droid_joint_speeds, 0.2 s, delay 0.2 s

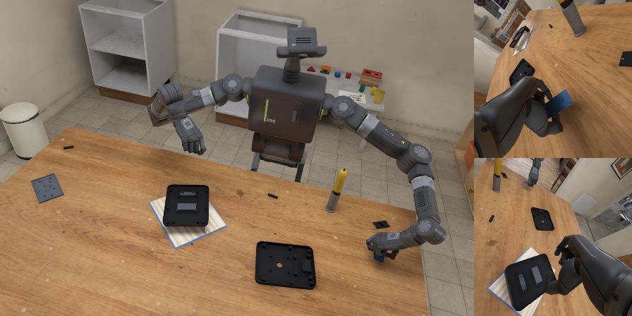R joints 50 57 -10 118 97 -100 -12, 380 -269 294, 0 0 -100, 50 86 0, 23, tips 16 20 106, 17 74 108, 6 43 75, -10 40 66, -22 39 59. L joints 49 69 -52 68 115 -86 -110, 413 469 44, 8 -1 -100, 14 99 0, 18, tips 17 -23 107, 17 -68 108, 7 -44 66, -10 -42 59, -22 -41 53. Torso joints 263. Base. Camera 1323 106 1126, -75 -17 -65, -27 96 7

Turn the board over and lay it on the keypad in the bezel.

[0.00, 0.00, 0.00, 0.00, 0.00, 0.00, 0.00, 0.74, 0.003, -0.007, 0.018, -0.005, 0.014, 0.023, 0.000, 0.000, 0.000, 0.000, 0.000, 0.000, 0.000, 0.000, 0.000, 0.00, 0.00, 0.00, 0.00, 0.00, 0.00, 0.00, 0.97, 0.000, 0.000, 0.000, 0.000, 0.000, 0.000, 0.000, 0.000, 0.000, 0.000, 0.000, 0.000, 0.000, 0.000, 0.000, 0.000, 0.000, 0.000, 0.00]
